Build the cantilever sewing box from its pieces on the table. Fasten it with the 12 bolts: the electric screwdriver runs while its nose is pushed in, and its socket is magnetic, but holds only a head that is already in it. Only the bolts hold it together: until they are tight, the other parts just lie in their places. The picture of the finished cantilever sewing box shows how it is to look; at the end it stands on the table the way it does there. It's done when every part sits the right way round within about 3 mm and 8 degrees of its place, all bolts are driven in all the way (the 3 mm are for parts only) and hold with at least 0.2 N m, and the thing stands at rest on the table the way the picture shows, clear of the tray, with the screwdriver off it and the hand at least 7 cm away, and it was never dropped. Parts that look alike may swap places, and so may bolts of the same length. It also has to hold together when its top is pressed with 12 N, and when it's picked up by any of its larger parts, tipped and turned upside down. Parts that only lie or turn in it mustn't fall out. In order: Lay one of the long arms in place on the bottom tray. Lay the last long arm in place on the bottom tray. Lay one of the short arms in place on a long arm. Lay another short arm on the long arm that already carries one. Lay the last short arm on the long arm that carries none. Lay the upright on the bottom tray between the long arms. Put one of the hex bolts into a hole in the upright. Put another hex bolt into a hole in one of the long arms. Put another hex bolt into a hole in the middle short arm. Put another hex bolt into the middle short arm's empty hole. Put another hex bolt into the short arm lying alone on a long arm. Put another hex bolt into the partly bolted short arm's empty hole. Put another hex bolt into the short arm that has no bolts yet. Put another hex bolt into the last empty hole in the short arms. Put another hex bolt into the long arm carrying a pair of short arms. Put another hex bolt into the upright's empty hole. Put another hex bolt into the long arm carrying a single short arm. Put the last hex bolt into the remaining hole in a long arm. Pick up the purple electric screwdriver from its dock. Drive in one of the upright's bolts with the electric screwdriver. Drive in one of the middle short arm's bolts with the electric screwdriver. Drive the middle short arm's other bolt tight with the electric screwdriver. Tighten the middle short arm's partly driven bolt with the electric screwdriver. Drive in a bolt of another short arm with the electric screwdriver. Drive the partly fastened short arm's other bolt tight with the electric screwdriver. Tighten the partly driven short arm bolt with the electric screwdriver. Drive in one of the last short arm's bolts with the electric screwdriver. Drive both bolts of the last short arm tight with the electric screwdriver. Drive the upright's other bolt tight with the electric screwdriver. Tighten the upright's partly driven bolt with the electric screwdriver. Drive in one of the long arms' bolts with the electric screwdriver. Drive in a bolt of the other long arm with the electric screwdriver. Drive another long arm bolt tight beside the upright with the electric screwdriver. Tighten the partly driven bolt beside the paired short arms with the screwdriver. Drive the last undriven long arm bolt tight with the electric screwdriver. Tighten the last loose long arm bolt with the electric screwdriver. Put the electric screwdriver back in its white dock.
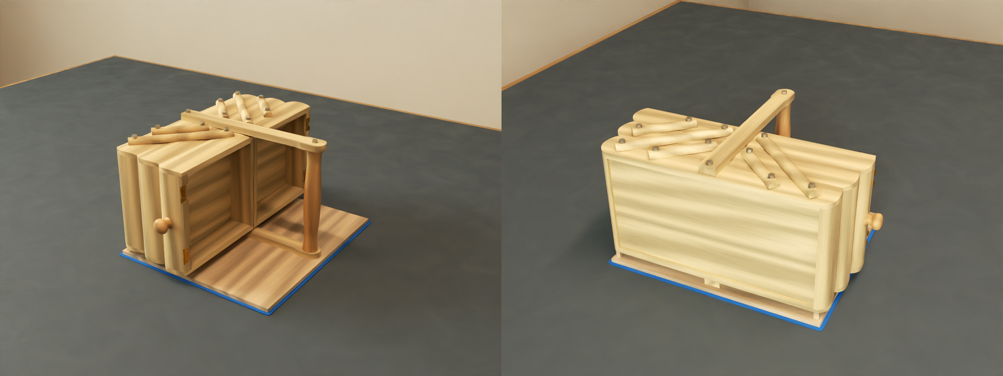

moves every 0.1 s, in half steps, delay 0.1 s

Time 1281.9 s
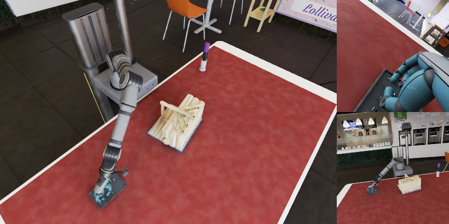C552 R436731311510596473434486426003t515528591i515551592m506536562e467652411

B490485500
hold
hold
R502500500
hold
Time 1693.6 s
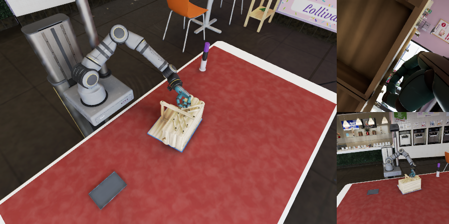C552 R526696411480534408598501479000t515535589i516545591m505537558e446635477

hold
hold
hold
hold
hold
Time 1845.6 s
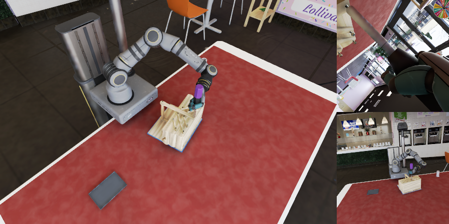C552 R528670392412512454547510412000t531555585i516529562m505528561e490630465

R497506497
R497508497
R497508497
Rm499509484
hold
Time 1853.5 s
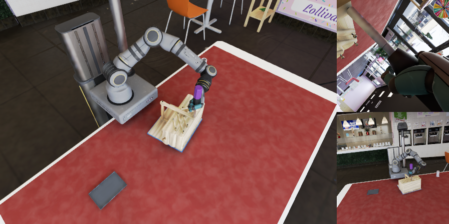C552 R528671392412514454547510412000t531555586i516529562m505528561e490630465

R499496498
R500494500
hold
R500494500
R499492498i501508479
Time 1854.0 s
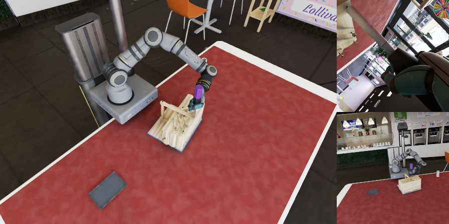C552 R528670392412512454547510412000t531555586i517529562m505528561e490630465

R499490498
R498486500
R494484507
R488482518
R482486524
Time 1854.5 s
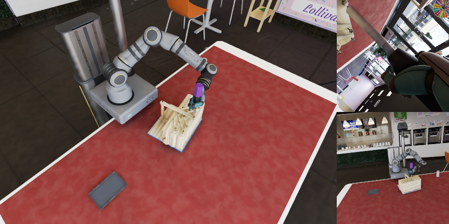C552 R528668393412512454547510412000t531555586i516529562m505528561e489629465

R481490526e481490520
R487496520
R494498509
hold
hold
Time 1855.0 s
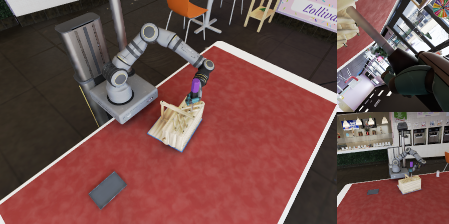C552 R525667397412512454547510412000t531555586i516529562m505528561e485627468

hold
hold
hold
hold
hold
hold
Rm500509484
hold
hold
hold
hold
Rt498507495
hold
hold
hold
hold
hold
hold
hold
hold
hold
hold
hold
Rt497507496
hold
hold
hold
hold
hold
Rm500510485
hold
hold
hold
hold
hold
hold
hold
hold
hold
hold
hold
hold
Ri501508479
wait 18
R487498495
R472500489
R454500485
R446502483
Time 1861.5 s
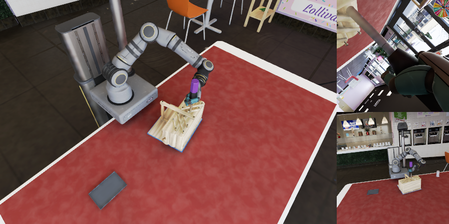C552 R523667396412512454547510412000t531555585i516529562m505527561e484626468

R452504485
R465506490
R481506493
R493506496
R499508496
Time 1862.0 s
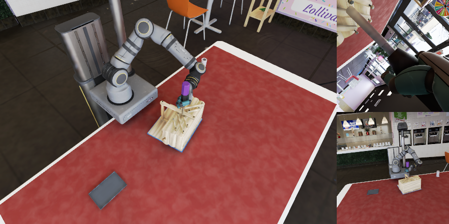C552 R514668394412512454547510412000t531555585i516529562m505527561e480622469

R500508498t498507495
R500504498
R501500496
hold
R503498497t498507496
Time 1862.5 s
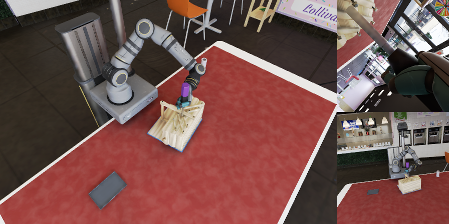C552 R514669394412512454547510412000t531555585i516529562m505527561e480623469

R503498497
R503498497
hold
hold
hold
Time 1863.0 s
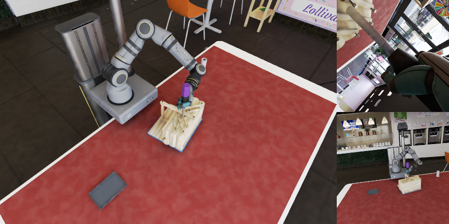C552 R515669393412512454547510412000t531555585i516529562m505527561e481623469

R496498499
R496494499
R496490499
R499490498
hold
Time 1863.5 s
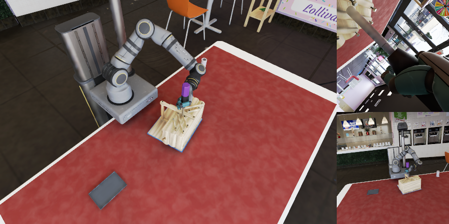C552 R514669393412512454547510412000t531555585i516529562m505527561e480622469

Ri502508479
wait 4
Ri501508479
R508494502
R519488505
R535488508
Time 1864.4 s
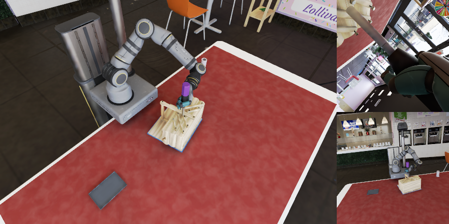C552 R515668394412512454547510412000t531555585i516529562m505527561e480622469

R547492511
R546496513t497508495
R538496511
R523496506
hold
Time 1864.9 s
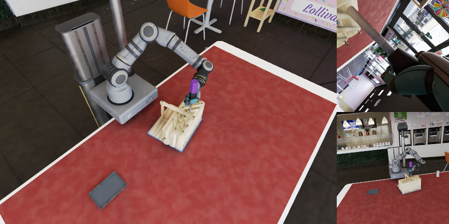C552 R524667396412512454547510412000t531555585i516529562m505527561e485627468

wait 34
Ri501508479
R499498498
R487498493
R475500486
R462500479
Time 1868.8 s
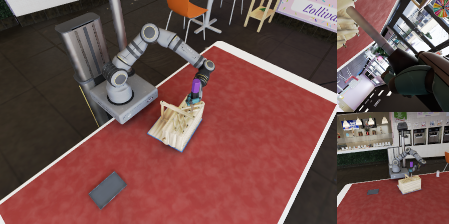C552 R525667396412512454547510412000t531555585i516529562m505527561e486627468

R458500476
R464502479
R475504484
R488506491
R495504495
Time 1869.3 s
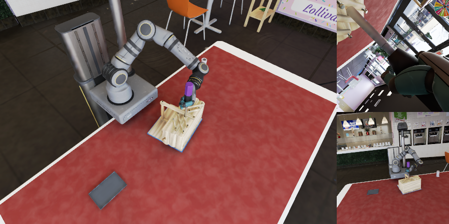C552 R517667392412512454547510412000t531555585i516529562m505527561e482623468

R499504498
R499504498
R499504498
R499504498
R498502500
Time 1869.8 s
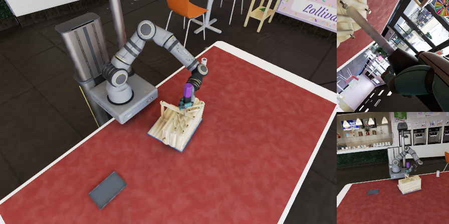C552 R517669392412512454547510412000t531555585i516529562m505527561e482624468

R498502500
R496502499
hold
hold
hold
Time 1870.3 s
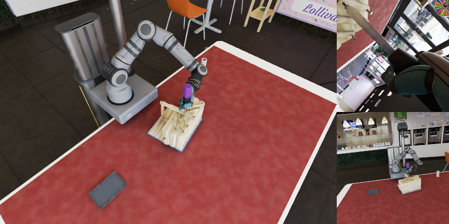C552 R516669392412513454547509412000t531555585i516529562m505527561e482624468

hold
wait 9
R498502500
Rt497507496
R499504498
R499504498
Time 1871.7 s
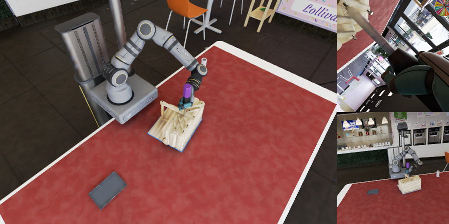C552 R516670392412513454547509412000t531555585i516529562m505528561e482623468

hold
Rt497508495
Ri502508479
hold
hold
